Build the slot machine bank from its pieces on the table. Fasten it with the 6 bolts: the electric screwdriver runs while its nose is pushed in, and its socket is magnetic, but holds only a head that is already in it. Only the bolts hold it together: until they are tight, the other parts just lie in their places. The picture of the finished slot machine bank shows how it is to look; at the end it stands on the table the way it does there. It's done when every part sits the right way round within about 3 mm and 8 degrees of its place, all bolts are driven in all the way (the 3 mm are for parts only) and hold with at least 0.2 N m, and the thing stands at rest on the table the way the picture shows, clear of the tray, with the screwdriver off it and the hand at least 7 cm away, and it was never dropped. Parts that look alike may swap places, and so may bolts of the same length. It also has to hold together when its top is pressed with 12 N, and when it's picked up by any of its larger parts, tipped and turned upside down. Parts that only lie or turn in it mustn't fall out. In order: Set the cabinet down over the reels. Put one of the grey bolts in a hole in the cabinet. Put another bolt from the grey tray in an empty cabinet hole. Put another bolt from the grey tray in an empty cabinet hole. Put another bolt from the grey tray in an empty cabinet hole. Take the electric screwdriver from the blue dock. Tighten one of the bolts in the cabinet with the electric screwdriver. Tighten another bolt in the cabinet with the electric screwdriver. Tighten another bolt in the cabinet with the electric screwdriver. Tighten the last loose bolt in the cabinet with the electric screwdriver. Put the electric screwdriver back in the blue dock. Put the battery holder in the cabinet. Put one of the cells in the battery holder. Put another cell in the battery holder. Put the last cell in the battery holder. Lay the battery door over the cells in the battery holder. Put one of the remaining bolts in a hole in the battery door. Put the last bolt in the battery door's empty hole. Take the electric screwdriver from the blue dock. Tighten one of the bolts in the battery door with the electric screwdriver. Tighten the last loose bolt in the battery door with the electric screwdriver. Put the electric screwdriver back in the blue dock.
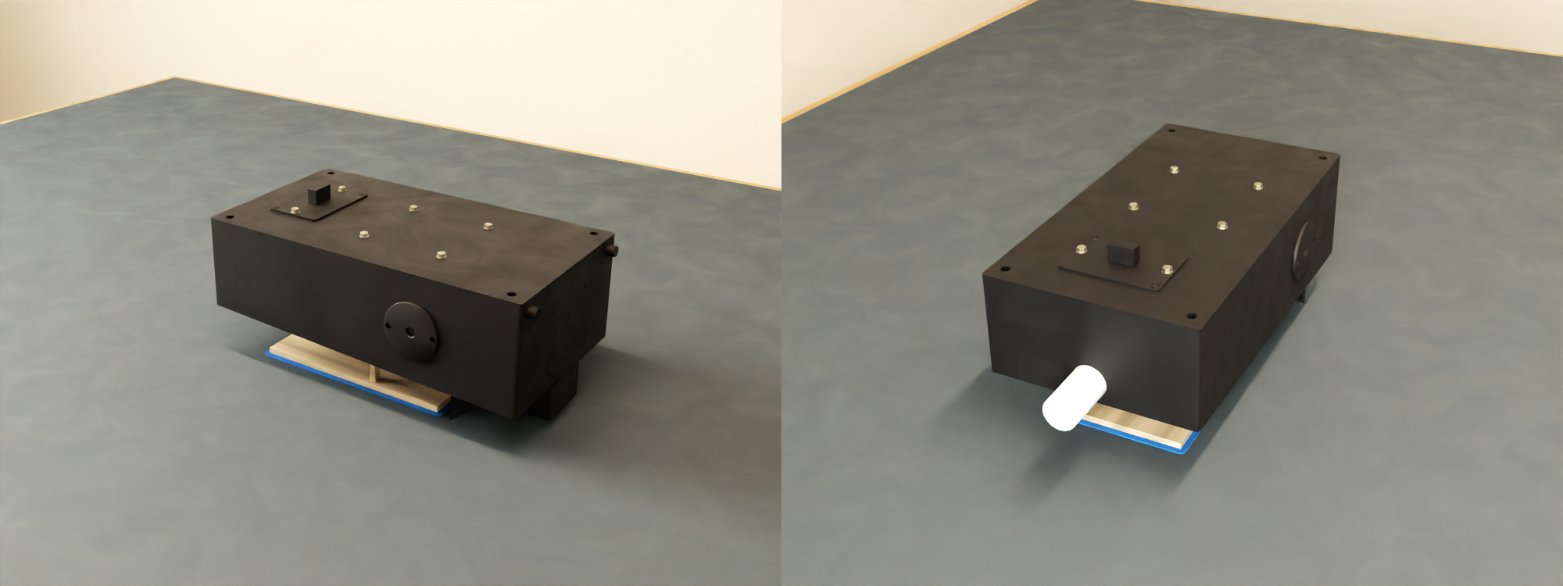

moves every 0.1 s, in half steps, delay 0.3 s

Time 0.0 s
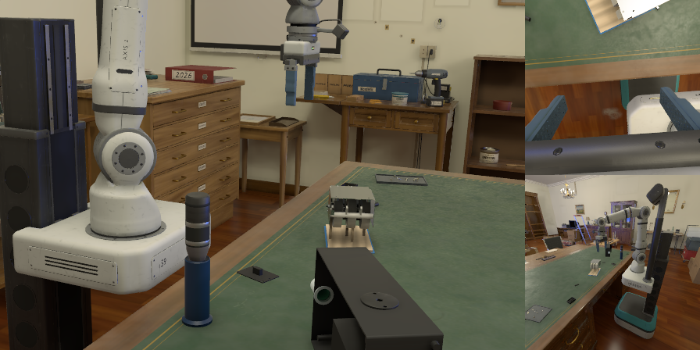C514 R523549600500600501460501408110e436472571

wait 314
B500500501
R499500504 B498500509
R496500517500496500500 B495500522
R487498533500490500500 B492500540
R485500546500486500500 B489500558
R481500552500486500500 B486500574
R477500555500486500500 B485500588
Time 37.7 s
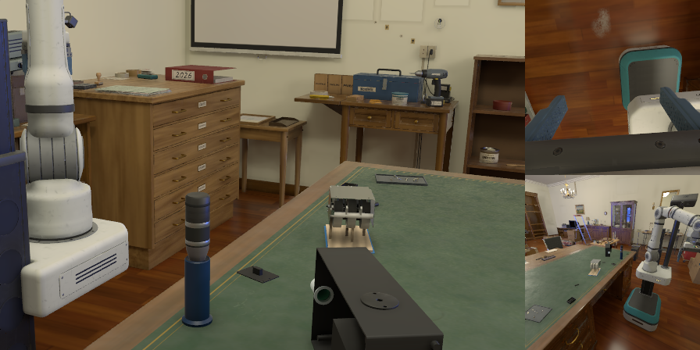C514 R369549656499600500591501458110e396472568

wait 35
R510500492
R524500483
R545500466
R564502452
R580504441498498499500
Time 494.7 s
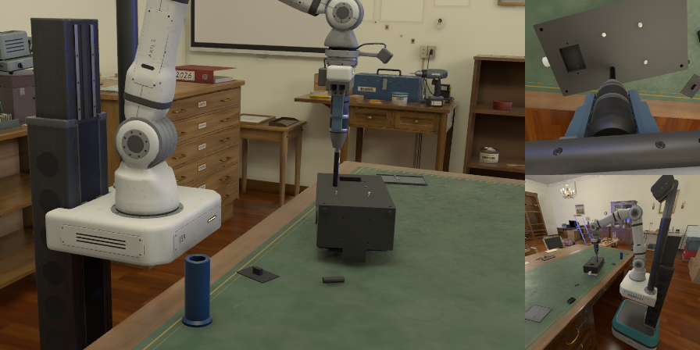C514 R541559578500600500476500403037e455474601

hold
hold
hold
hold
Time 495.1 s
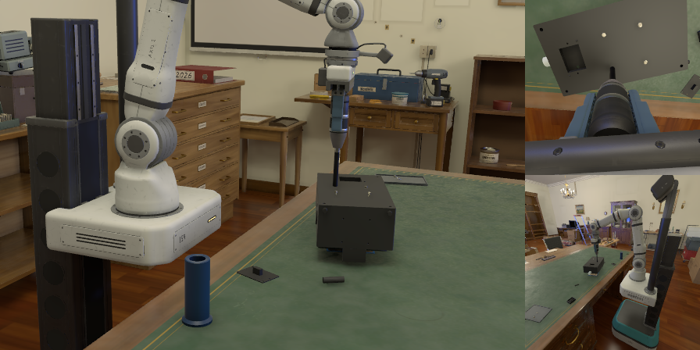C514 R541559578500600500476500403037e455474601

hold
hold
hold
hold
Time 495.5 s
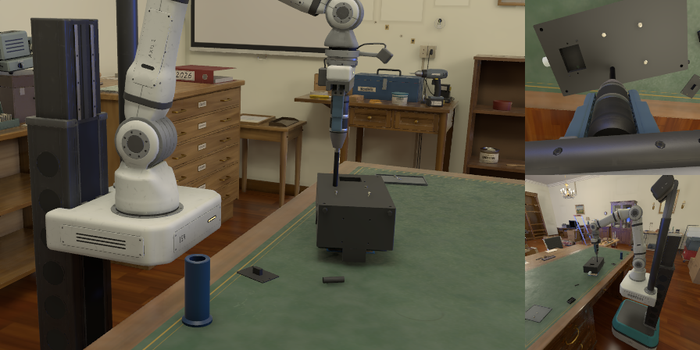C514 R541559578500600500476500403037e455474601

hold
hold
hold
hold
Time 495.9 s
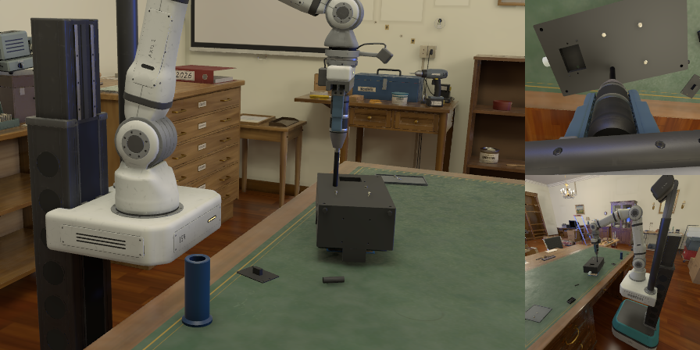C514 R541559578500600500476500403037e455474601

hold
hold
hold
hold
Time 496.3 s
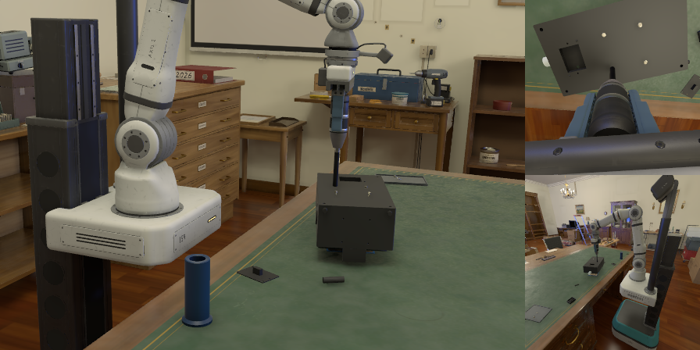C514 R541559578500600500476500403037e455474601

hold
hold
R500504500
R500494500
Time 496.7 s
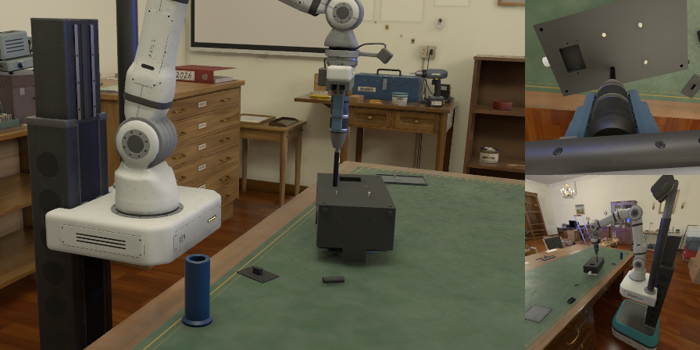C514 R541559578500600500476500403037e455474601

R498484499
R498474496
R497462486
R498470460
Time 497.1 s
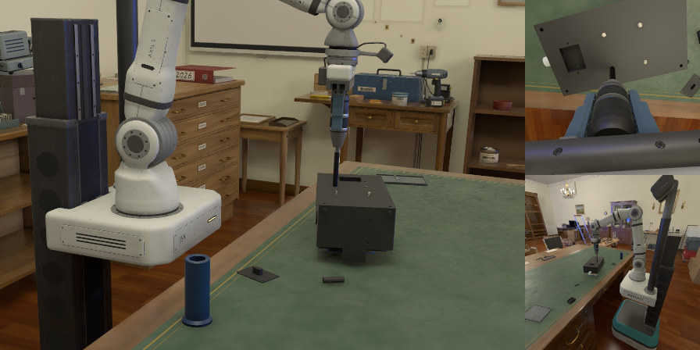C514 R541559578499600501476500403037e455474601

R501486438
R503496436
R504500449
R502500465
